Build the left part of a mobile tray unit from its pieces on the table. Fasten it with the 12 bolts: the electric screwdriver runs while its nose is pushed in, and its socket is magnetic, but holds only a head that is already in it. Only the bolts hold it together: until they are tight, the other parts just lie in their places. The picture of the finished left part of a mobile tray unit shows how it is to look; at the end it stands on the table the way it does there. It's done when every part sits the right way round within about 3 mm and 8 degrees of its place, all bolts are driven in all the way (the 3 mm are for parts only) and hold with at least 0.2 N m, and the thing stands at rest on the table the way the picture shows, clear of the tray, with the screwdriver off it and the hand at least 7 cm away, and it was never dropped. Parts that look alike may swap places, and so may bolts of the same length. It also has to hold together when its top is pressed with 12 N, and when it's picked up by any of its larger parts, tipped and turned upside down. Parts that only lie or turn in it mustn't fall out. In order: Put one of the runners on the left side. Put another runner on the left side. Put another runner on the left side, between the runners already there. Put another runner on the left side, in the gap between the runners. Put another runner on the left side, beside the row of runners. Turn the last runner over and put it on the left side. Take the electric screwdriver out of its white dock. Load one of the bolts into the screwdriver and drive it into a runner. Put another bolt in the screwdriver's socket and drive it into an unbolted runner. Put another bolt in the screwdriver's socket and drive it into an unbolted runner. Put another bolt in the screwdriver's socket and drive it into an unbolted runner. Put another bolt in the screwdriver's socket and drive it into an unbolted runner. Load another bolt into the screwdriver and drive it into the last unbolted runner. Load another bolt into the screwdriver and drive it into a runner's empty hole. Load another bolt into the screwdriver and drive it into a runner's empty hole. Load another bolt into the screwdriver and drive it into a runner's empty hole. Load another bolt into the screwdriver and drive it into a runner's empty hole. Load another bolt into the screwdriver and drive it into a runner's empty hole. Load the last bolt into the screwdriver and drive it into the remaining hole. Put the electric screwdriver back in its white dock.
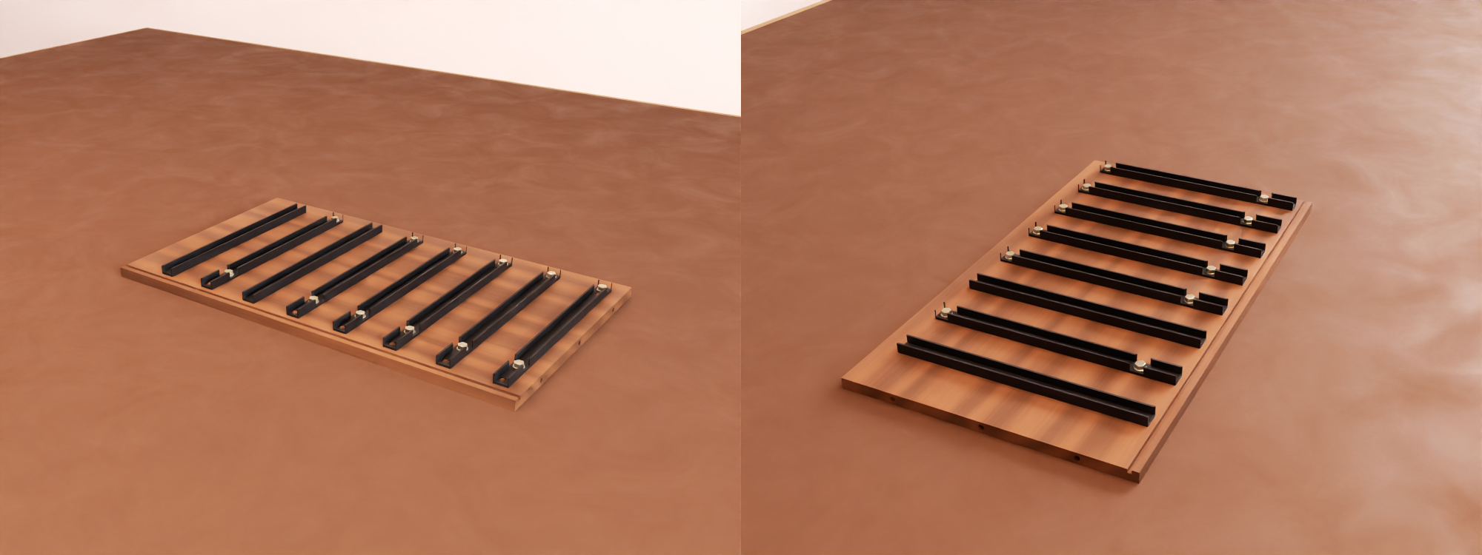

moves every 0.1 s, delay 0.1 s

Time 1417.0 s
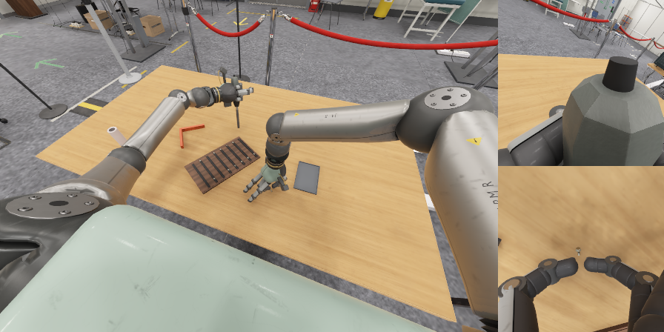C555 R521653324500599486408495461006t500488629i523603629m500511630r477603629e573543295 L499604421584515552554469422000t500504640i523533549m500518574r477533549e410598313 E520555

R501499498 Li494455472m506471447r507452471
Li494455472m506471447r507452471
Li494455472m506471447r507452471
Li494455472m506471447r507452471
Li494455472m506471447r507452471
Li494455472m506471447r507452471
Li494455472m506471447r507452471
Li494455472m506471447r507452471
Li494455472m506471447r507452471
Li494455472m506471447r507452471
Li494455472m506471447r507452471
Li494455472m506471447r507452471
Li494455472m506471447r507452471
Li494455472m506471447r507452471
Li494455472m506471447r507452471
Li494455472m506471447r507452471
Li494455472m506471447r507452471
Li494455472m506471447r507452471
Li494455472m506471447r507452471
Li494455472m506471447r507452471
Li494455472m506471447r507452471
Li494455472m506471447r507452471
Li494455472m506471447r507452471
Li494455472m506471447r507452471
Li494455472m506471447r507452471
Li494455472m506471447r507452471
Li494455472m506471447r507452471
Li494455472m506471447r507452471
Li494455472m506471447r507452471
Li494455472m506471447r507452471
Li494455472m506471447r507452471
Li494455472m506471447r507452471
Li494455472m506471447r507452471
R500500499 Li494455472m506471447r507452471
R500501499 Li494455472m506471447r507452471
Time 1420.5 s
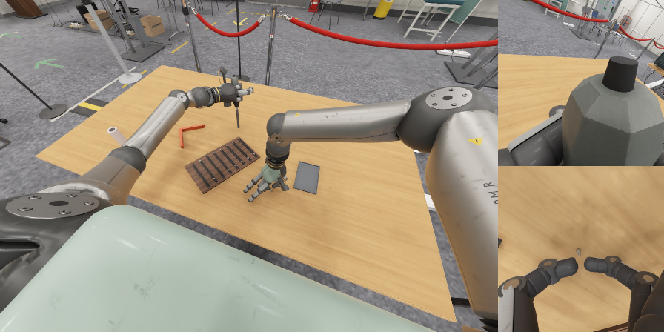C555 R522653324500599487408495461006t500488629i523603629m500511630r477603629e573543295 L499604421584515552554469422000t500504640i523533549m500518574r477533549e410598313 E520555

R501502499 Li494455472m506471447r507452471
R501503499500501500500 Li494455472m506471447r507452471
R500504499 Li494455472m506471447r507452471
R499504499500501500500 Li494455472m506471447r507452471
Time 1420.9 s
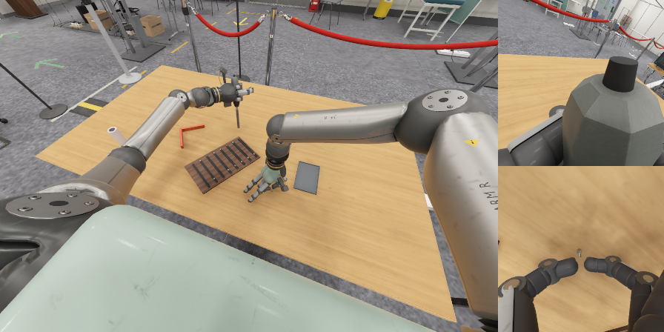C555 R522655324500599486408495462006t500488629i523603629m500511630r477603629e573544295 L499604421584515552554469422000t500504640i523533549m500518574r477533549e410598313 E520555

R500504499 Li494455472m506471447r507452471
R500504498501501500500 Li494455472m506471447r507452471
R501505498 Li494455472m506471447r507452471
R501505499 Li494455472m506471447r507452471
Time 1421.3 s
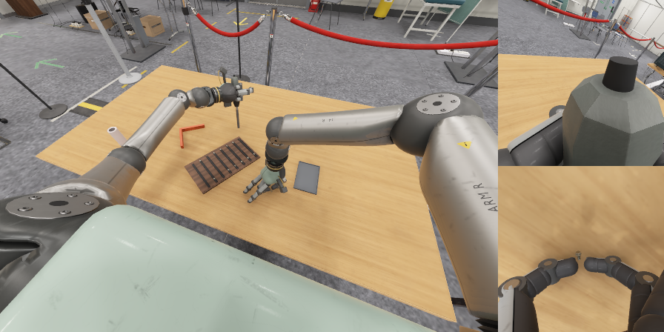C555 R521657324500599487407495463006t500488629i523603629m500511630r477603629e572545295 L499604421584515552554469422000t500504640i523533549m500518574r477533549e410598313 E520555

R501504499e496502501 Li494455472m506471447r507452471
R500503499 Li494455472m506471447r507452471
R500499499 Li494455472m506471447r507452471
Li494455472m506471447r507452471
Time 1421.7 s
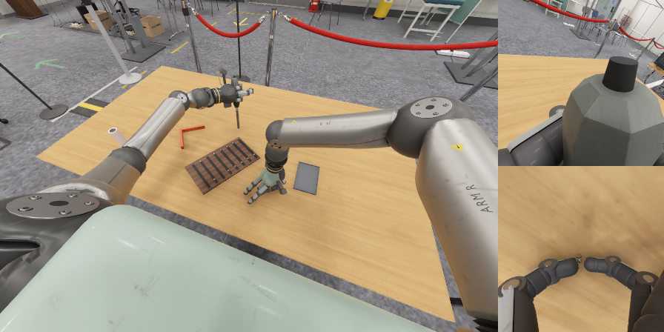C555 R521660324500599487407495463006t500488628i523603629m500511630r477603629e571547295 L499605421584515552554469422000t500504640i523533549m500518574r477533549e410598313 E520555

Li494455472m506471447r507452471
Li494455472m506471447r507452471
Li494455472m506471447r507452471
Li494455472m506471447r507452471
Li494455472m506471447r507452471
Li494455472m506471447r507452471
Li494455472m506471447r507452471
Li494455472m506471447r507452471
Li494455472m506471447r507452471
Li494455472m506471447r507452471
Li494455472m506471447r507452471
Li494455472m506471447r507452471
Li494455472m506471447r507452471
Li494455472m506471447r507452471
Li494455472m506471447r507452471
Li494455472m506471447r507452471
Li494455472m506471447r507452471
Li494455472m506471447r507452471
Li494455472m506471447r507452471
Li494455472m506471447r507452471
Li494455472m506471447r507452471
Li494455472m506471447r507452471
Li494455472m506471447r507452471
Li494455472m506471447r507452471
Li494455472m506471447r507452471
Li494455472m506471447r507452471
Li494455472m506471447r507452471
Li494455472m506471447r507452471
Li494455472m506471447r507452471
Li494455472m506471447r507452471
Li494455472m506471447r507452471
Li494455472m506471447r507452471
Li494455472m506471447r507452471
Li494455472m506471447r507452471
Li494455472m506471447r507452471
Li494455472m506471447r507452471
Li494455472m506471447r507452471
Li494455472m506471447r507452471
Li494455472m506471447r507452471
Li494455472m506471447r507452471
Li494455472m506471447r507452471
Li494455472m506471447r507452471
Li494455472m506471447r507452471
Li494455472m506471447r507452471
Li494455472m506471447r507452471
Li494455472m506471447r507452471
Li494455472m506471447r507452471
Li494455472m506471447r507452471
Li494455472m506471447r507452471
Li494455472m506471447r507452471
Li494455472m506471447r507452471
Li494455472m506471447r507452471
Rt500502500m500498500 L500497498i494455472m506471447r507452471
R500500498t500505500m500495500 L501492498i494455472m506471447r507452471
R500501498 L501487498i494455472m506471447r507452471
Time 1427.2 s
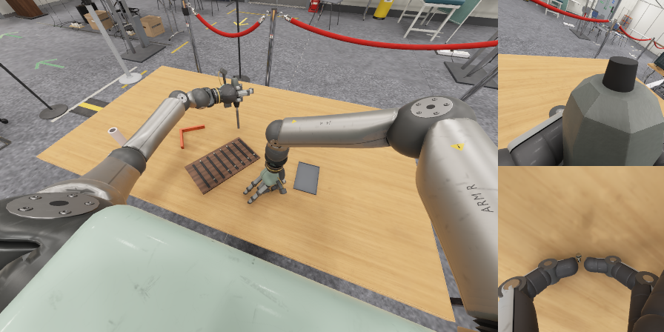C555 R521659324500599487407495463005t500488629i523603629m500511630r477603629e571547295 L499605421584515552554469422000t500504640i523533549m500518574r477533549e410598312 E520555

Rm500495500 L500485499i494455472m506471447r507452471
Rt500503501 L500487499i494455472m506471447r507452471
Rt500500499i500499501m500497499r500499501 L500491498i494455472m506471447r507452471
Rt500501499i500495504m500495497r500495505 Li494455472m506471447r507452471
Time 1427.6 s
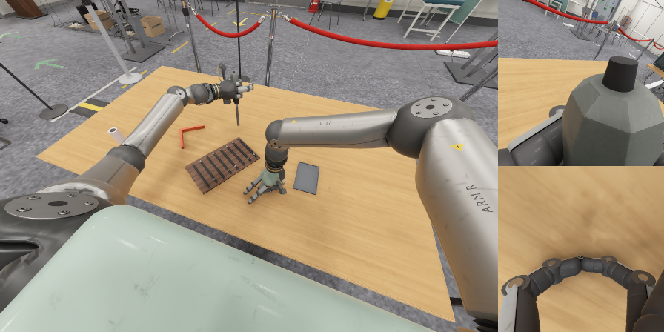C555 R521660324500599487407495463000t500492629i523603629m500507631r477603629e571547295 L499600421584515552554469422000t500504640i523533549m500518574r477533549e410597313 E520555

Ri500494505r500494505 Li494455472m506471447r507452471
R501499499t500503499i500494505m500495497r500494505 Li494455472m506471447r507452471
R501493499i500494505r500494505 Li494455472m506471447r507452471
R501487499i500494505r500494505 Li494455472m506471447r507452471
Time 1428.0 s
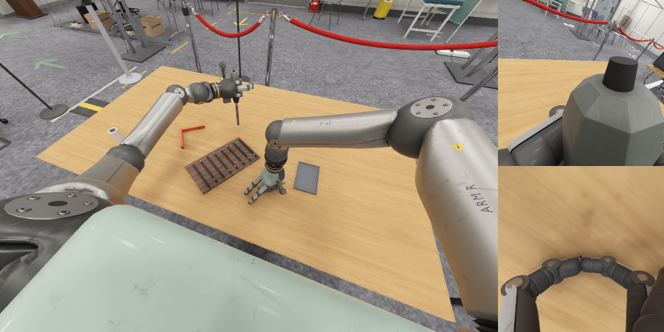C555 R521660324500599487407495463000t500491628i523597634m500506630r477598633e571547295 L499600421584515552554469422000t500504640i523533549m500518574r477533549e409597313 E520555

R501484499i500494504r500493505 Li494455472m506471447r507452471
R501486498i500497502r500497502 Li494455472m506471447r507452471
R500491498 Li494455472m506471447r507452471
Ri500497502r500498501 Li494455472m506471447r507452471
